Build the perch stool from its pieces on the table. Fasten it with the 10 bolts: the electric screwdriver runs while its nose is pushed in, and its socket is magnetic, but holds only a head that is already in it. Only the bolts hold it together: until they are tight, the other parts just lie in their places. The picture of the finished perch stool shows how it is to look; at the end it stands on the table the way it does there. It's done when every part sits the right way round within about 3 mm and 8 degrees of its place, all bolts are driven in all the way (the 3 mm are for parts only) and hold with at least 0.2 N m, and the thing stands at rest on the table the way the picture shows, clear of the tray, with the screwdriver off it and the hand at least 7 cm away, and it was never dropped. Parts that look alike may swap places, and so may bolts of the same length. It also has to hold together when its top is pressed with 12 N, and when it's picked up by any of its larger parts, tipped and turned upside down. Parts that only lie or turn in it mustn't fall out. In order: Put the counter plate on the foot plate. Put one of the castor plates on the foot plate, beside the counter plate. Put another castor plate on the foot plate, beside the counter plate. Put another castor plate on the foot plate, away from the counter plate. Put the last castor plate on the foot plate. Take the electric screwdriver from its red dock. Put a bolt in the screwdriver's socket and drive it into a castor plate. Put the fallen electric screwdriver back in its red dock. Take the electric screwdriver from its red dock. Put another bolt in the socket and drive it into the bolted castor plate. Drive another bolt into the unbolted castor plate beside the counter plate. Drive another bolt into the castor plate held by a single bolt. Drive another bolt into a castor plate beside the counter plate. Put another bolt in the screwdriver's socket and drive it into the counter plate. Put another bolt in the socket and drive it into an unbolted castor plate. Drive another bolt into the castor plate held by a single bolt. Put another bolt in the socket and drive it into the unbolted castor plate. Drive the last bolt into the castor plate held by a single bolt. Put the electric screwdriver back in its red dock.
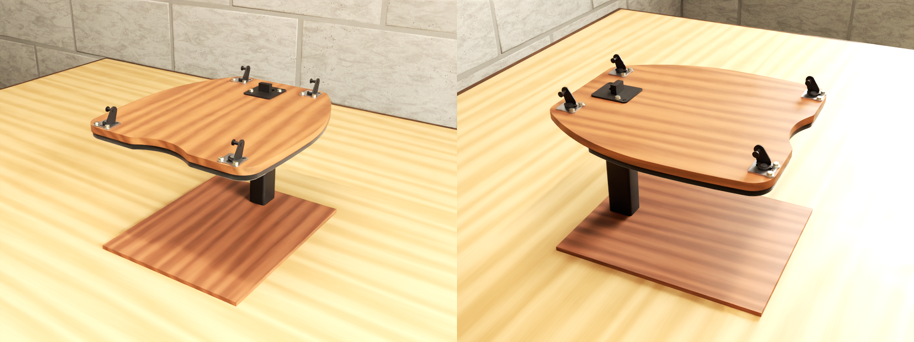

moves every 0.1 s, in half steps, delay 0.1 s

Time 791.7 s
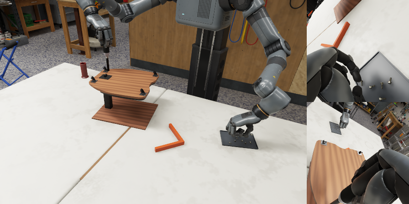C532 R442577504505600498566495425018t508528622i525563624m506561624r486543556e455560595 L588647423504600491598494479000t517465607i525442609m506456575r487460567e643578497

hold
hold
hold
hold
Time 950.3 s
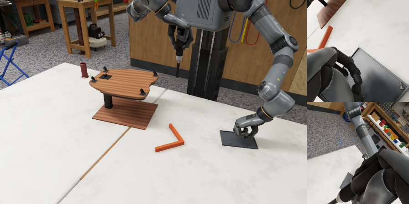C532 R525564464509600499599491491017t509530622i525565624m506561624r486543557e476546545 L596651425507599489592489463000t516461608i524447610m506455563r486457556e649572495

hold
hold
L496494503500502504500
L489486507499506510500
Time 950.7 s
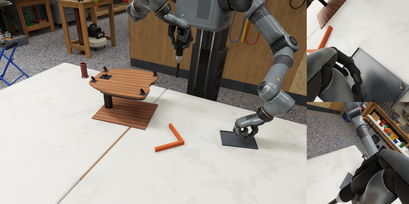C532 R525564464509600499599491491017t509530622i525565624m506561624r486543557e476546545 L596651425507599489592490463000t517461608i524447610m506455563r486457556e649572495

L478480511498510520500
L468478516499514528500
L457478523498516532500
Rt509533486 L446478526496514532500
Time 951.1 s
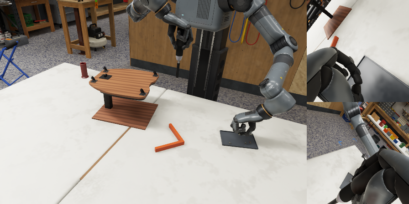C532 R525564464509600499599491491017t509530622i525565624m506561624r486543557e476546545 L590646428489599487589504455000t517461608i524447610m506455563r486457556e649574498

L440476529496514534500
L437478533498516534500
Rt508533486 L440476531498516532500
L440472529496516534500
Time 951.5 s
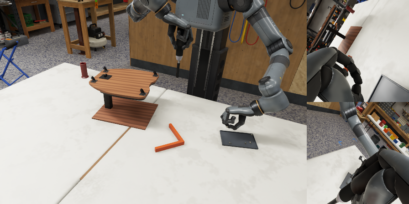C532 R525564464509600499599491491017t510530622i525566624m506561624r486543557e476546545 L575641435463592487580524445000t517461608i524447610m506455563r486457556e646579501

L442468529496516534500
L443464533496516532500
L447460536498516532500
L453458538498516534500
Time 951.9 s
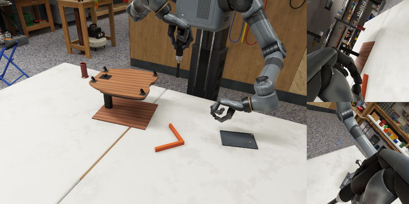C532 R525564464509600499599491491017t510530622i525566624m506561624r486543557e476546545 L562633442440580490564540435000t517461608i524447610m506455563r486457556e643583504

L455456539496516534500
L455456539496516532500
L457454539498516532500
L457450539498516534500t503495498e481512504
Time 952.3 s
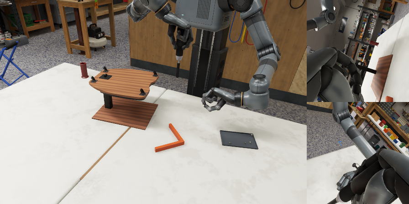C532 R525564464509600499599491491017t510530622i525566624m506561624r486543557e476546545 L551623451422562497544552427000t517461608i524447610m506455563r486457556e638587507

L457450537496516534500
L457456535496516532500
L458462531498516532500
L460464527498516534500
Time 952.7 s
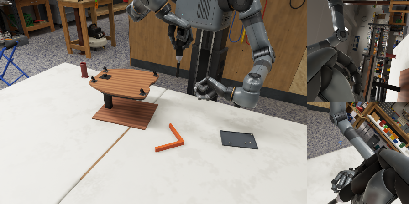C532 R525564464509600499599491491017t510530622i525566624m506561624r486543557e476545545 L542611459409540506521558421000t518461608i524448609m506455563r486457556e633590507

L465470524496516534500t500496498
Rt507533486 L468478518496516532500
L470484512497514528500
L473488509497512522500
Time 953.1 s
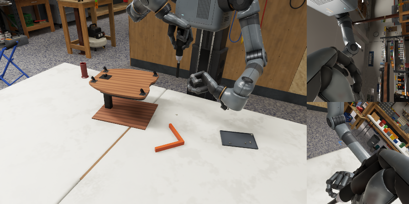C532 R525564464509600499599491491017t510530622i525566624m506561624r486543557e476545545 L534605464403517516497558419000t518460607i524449609m506455563r486457556e623593505

L481494506499508512500
hold
hold
hold
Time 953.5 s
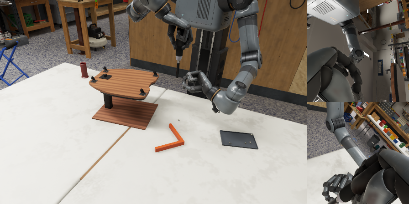C532 R525564464509600499599491491017t509530622i525565624m506561624r486543557e476545545 L530603465403509521488557419000t517459607i524449609m506455563r486457556e620593504

hold
hold
hold
hold
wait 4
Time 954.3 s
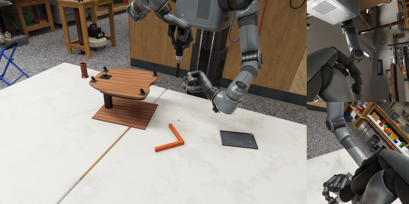C532 R525564464509600499599491491017t509530622i525565624m506561624r486543557e476545545 L531604465403510521488557418000t517459607i524449609m506455563r486457556e620593504

hold
Rt509533486
hold
hold
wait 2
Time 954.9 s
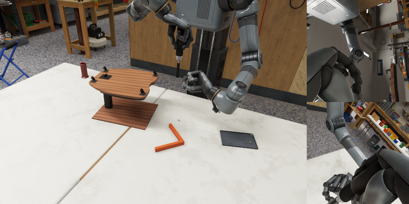C532 R525564464509600499599491491017t510530622i525566624m506561624r486543557e476545545 L531604465403510521488557418000t517459607i524449609m506455563r486457556e620593504

hold
hold
hold
Rt508533486
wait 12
Ri499481493
hold
hold
hold
Rt507533486
hold
hold
Rt508532487
hold
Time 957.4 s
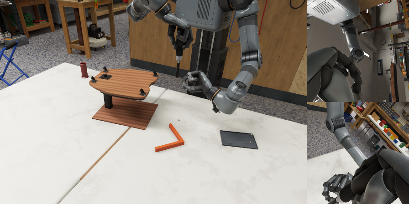C532 R525564464509600499599491491017t509530622i525565624m506561624r486543557e476545545 L531604465403510521488557418000t517459607i524449609m506455563r486457556e620593504

hold
hold
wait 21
Rt509533487
hold
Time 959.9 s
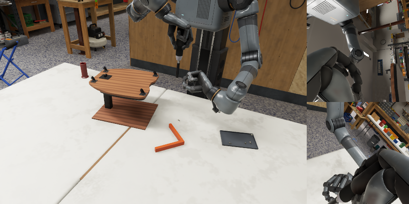C532 R525564464509600499599491491017t510530622i525565624m506561624r486543557e476545545 L531604465403510521488557418000t517459607i524449609m506455563r486457556e620593504

hold
hold
hold
hold
hold
hold
hold
hold
Rt508533486
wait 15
Rt507533487
hold
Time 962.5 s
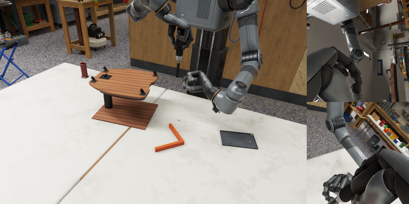C532 R525564464509600499599491491017t510530622i525565624m506561624r486543557e476545545 L531604465403510521488557418000t517459607i524449609m506455563r486457556e620593504

hold
hold
R500496502 L500502500
R498486502500504500500 L500514500t500499499i500501499m500501503r500501503
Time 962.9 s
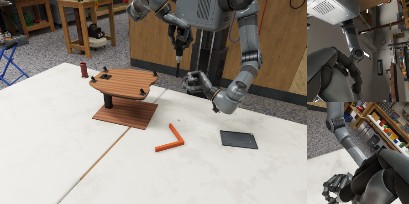C532 R525564464509600499599491491017t509530622i525565624m506561624r486543557e476545545 L531604464403510521488557418000t517459607i524449609m506455563r486457556e620593504

R496478503500510500500 L500526502502500496500t500503500i500496500m500500506r500503506
R495480505500520500500t509532486 L500520500506500483500t500506500i501493500m500502509r500501507
R493486507500530500500 L500510500510500469500m500500506r500501506
R491488509500536500500 L500508500511500463500m500500505r500500505
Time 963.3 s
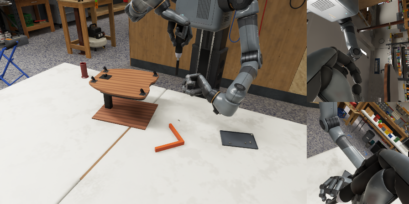C532 R524560465508600498597492476017t510530622i525565624m506561624r486543557e473546548 L531608464405521522496561421000t517464607i525443609m506456571r487459563e621592503

R489488511500536500500 L500508500510500465500m500500504e524488485
R484490512498536500500 L498510498510500465500
R482494512498534500500 L499510496510500465500
R480494512500534500500 L499512496511500463500
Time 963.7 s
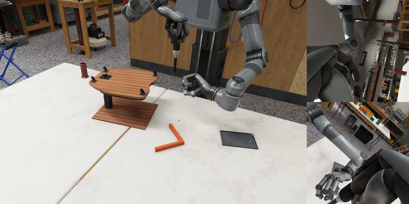C532 R521559467507600495586491451017t510530622i525565624m506561624r486543557e468550555 L531611464414544525513567427000t517465607i525442609m506456575r487460566e625590500

R480494514500534500500m500486493 L498512498510500465500
R480496514500536500500 L499514496512500465500
R478496513500536500500t508532487 L499514494510500465500
R476496513500534500500 L499516496510502465500
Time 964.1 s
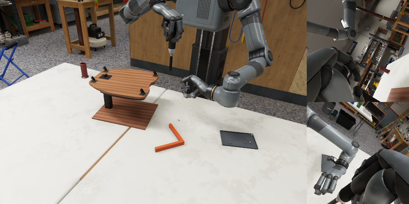C532 R516558469506600493570491429017t510530622i525565624m506561624r486543557e464553562 L530615463429564530531567432000t517466607i525442609m506456575r487460566e626587495

R476496515500534500500 L499516494510500465500
R478496515500534500500 L499518494510498465500
R482496514500534500500 L499518494508496465500
R484496514500536500500 L500518496508490467500
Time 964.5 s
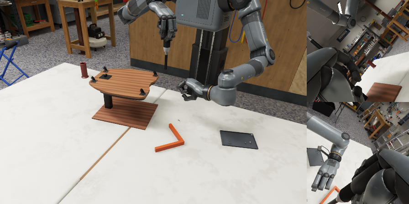C532 R511558472504600492548491413017t510530622i525565624m506561624r486543557e461555568 L531620462448578535550561438000t517466607i525442609m506456575r487460566e625584490

R482496512500536500500 L500518496506486467500
R485494510500534500500 L500520498504486466500
R483494510500534500500 L498518498504486466500
R483496510500536502500 L500518498504484466500
